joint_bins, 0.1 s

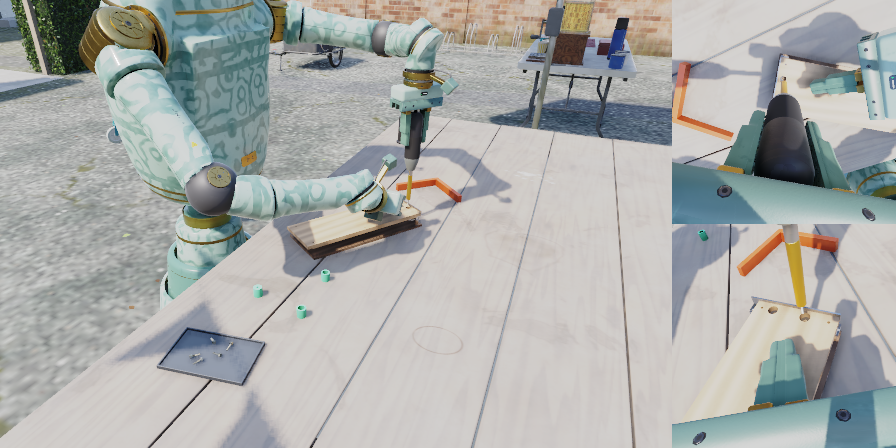R joints 53 15 -73 75 106 -44 133, 477 101 60, 3 85 -53, 100 -4 0, 0. L joints 86 33 -77 96 122 -121 67, 504 154 215, 0 0 -100, -58 -81 0, 36. Torso joints 322. Base. Camera 813 -886 577, -38 79 -48, 90 44 0

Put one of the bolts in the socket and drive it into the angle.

127 127 129 126 129 128 126 0 128 128 128 128 128 128 128 60 128 128 128 128
